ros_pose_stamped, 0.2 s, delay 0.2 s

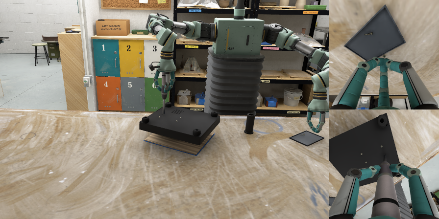R 544 -427 236, 3 -4 -100, -97 -24 -2, 23, tips 0 -18 146, 19 11 146, -16 10 146. L 584 314 60, 28 -1 -96, -46 88 -14, 0, tips 0 4 145, 4 -2 145, -5 -4 147. Base. Camera 1805 -383 641, -93 -3 -38, -4 100 1
right_pose: {position: {x: 0.5443, y: -0.4273, z: 0.2360}, orientation: {x: 0.787, y: -0.617, z: 0.021, w: 0.006}}
right_gripper: {position: 0.0232}
right_thumb: {thumb_x: 0.0000, thumb_y: -0.0177, thumb_z: 0.1456}
right_index: {index_x: 0.0194, index_y: 0.0110, index_z: 0.1457}
right_middle: {middle_x: -0.0160, middle_y: 0.0099, middle_z: 0.1461}
left_pose: {position: {x: 0.5841, y: 0.3144, z: 0.0604}, orientation: {x: -0.246, y: 0.959, z: -0.039, w: 0.135}}
left_gripper: {position: 0.0000}
left_thumb: {thumb_x: 0.0000, thumb_y: 0.0037, thumb_z: 0.1451}
left_index: {index_x: 0.0042, index_y: -0.0022, index_z: 0.1451}
left_middle: {middle_x: -0.0053, middle_y: -0.0038, middle_z: 0.1468}
base: {forward: 0.0000, left: 0.0000, turn_left: 0.000}

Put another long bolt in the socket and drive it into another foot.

right_pose: {position: {x: 0.5430, y: -0.4272, z: 0.2110}, orientation: {x: 0.787, y: -0.617, z: 0.015, w: 0.006}}
right_gripper: {position: 0.0219}
right_thumb: {thumb_x: 0.0000, thumb_y: 0.0123, thumb_z: 0.1256}
right_index: {index_x: -0.0176, index_y: -0.0100, index_z: 0.1157}
right_middle: {middle_x: 0.0212, middle_y: -0.0119, middle_z: 0.1140}
left_pose: {position: {x: 0.5846, y: 0.3147, z: 0.0596}, orientation: {x: -0.246, y: 0.959, z: -0.039, w: 0.134}}
left_gripper: {position: 0.0486}
left_thumb: {thumb_x: 0.0000, thumb_y: -0.0254, thumb_z: 0.1218}
left_index: {index_x: -0.0302, index_y: 0.0173, index_z: 0.1087}
left_middle: {middle_x: 0.0324, middle_y: 0.0185, middle_z: 0.1063}
base: {forward: -0.0001, left: 0.0000, turn_left: 0.000}
